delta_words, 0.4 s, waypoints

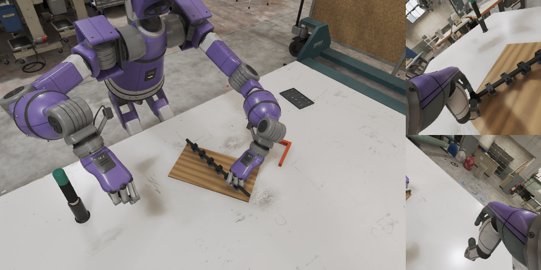R -187 575 389, 0 100 0, 74 0 -68, 21, tips 17 22 106, 17 71 108, 7 44 74, -10 41 66. L 127 790 590, 0 100 0, 77 0 64, 9, tips 17 -30 106, 18 -64 107, 6 -45 63, -10 -43 56. Base. Camera 1596, 0 69 72, 100 -1 0

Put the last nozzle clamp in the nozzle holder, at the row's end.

R right 0 open 1t500500501i500499500m500500499r500500500 L left 1 up 1 near 6 cw 1 close 9t500494498i501506497m500500500r500500500
